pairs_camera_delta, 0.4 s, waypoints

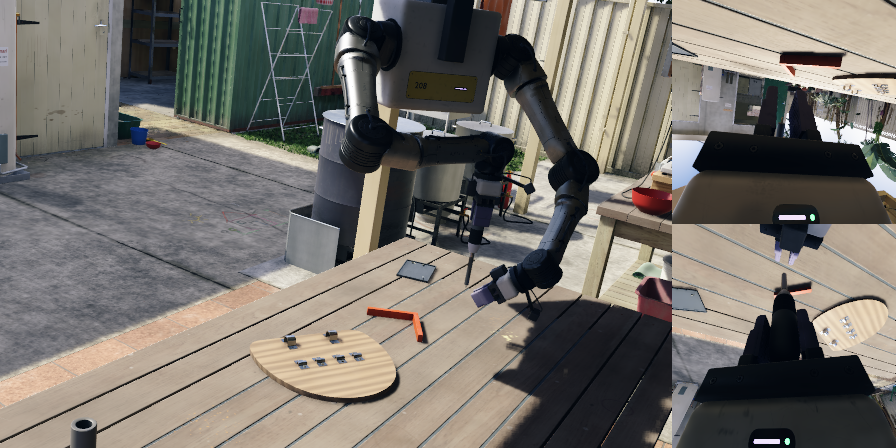R 348 -13 1823, -13 94 30, 0 31 -95, 31. L 358 182 1875, -77 44 46, -40 24 -89, 18. Base. Camera 801, 13 -94 -30

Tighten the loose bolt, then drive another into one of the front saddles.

R: position x=-59 y=+6 z=-30 grip=-31 | L: position x=-4 y=+4 z=+29 rotation rx=+5.0 ry=+2.1 rz=-12.1 grip=+6 | base forward=+0 left=+0 turn_left=+0.0
